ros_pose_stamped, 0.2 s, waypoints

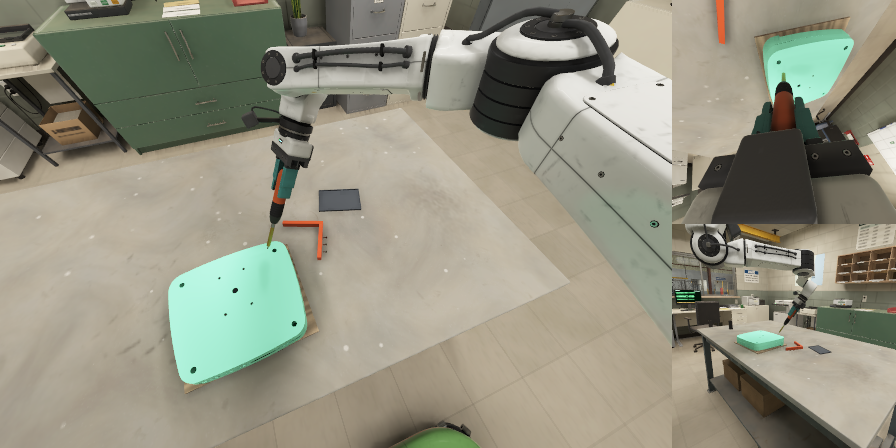R 895 167 1000, -30 45 -84, -95 -21 23, 30. Base. Head -20 56. Camera 509 171 1396, 52 -19 -83, -34 -94 0
pose: {position: {x: 0.8949, y: 0.1666, z: 1.0003}, orientation: {x: -0.728, y: 0.626, z: 0.271, w: 0.073}}
gripper: {position: 0.0303}
base: {forward: 0.0000, left: 0.0000, turn_left: 0.000}
head: {pan: -0.347, tilt: 0.978}

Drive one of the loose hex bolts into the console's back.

pose: {position: {x: 0.8966, y: 0.2137, z: 1.0090}, orientation: {x: -0.760, y: 0.606, z: 0.229, w: 0.046}}
gripper: {position: 0.0013}
